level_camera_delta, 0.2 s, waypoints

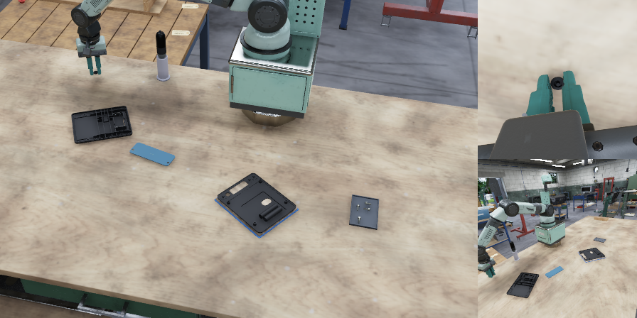R -469 1211 1694, -1 100 0, 97 1 25, 15. Camera 1249, 2 69 72, 100 -3 0

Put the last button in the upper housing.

R549480440501514500497
